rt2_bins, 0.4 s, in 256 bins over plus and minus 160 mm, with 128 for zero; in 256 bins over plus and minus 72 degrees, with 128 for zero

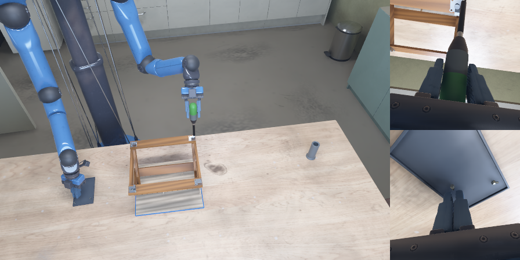R 490 -282 787, 18 -19 -97, 72 69 0, 6. L 572 315 1103, 59 -27 -76, 42 91 0, 38. Base. Camera 1428 -93 2051, -60 29 -74, 46 89 -3

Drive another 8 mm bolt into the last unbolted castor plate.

0 128 128 128 128 128 128 233 128 128 147 128 128 128 178 128 128 128
